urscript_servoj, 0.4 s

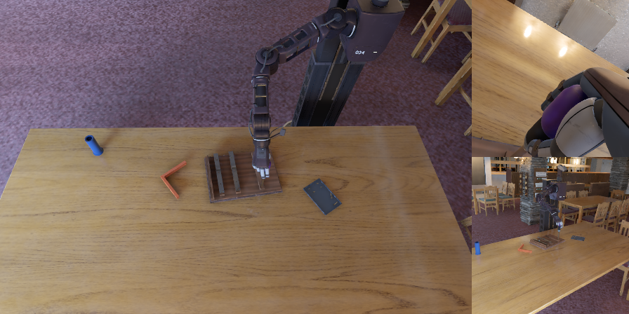R joints 60 66 -71 64 89 -37 9, 566 -449 175, 6 18 -98, 98 -19 3, 33, tips 12 15 104, 19 61 105, 5 61 105, -9 34 52, -18 33 47. Torso joints 725. Base. Camera 1117 -611 1180, -52 4 -85, 4 100 2
servoj([1.0446, 1.1487, -1.2406, 1.1216, 1.5489, -0.6528, 0.1503])
rq_move(149)
set_thumb([0.012, 0.015, 0.104])
set_index([0.019, 0.061, 0.105])
set_middle([0.005, 0.061, 0.105])
set_ring([-0.009, 0.034, 0.052])
set_little([-0.018, 0.033, 0.047])
set_torso([0.725])
set_base([0.000, 0.000, 0.0000])

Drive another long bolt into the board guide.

servoj([1.0541, 1.1494, -1.2601, 1.1393, 1.4832, -0.6595, 0.1977])
rq_move(144)
set_thumb([0.010, 0.014, 0.104])
set_index([0.020, 0.062, 0.105])
set_middle([0.005, 0.062, 0.105])
set_ring([-0.009, 0.034, 0.060])
set_little([-0.017, 0.033, 0.049])
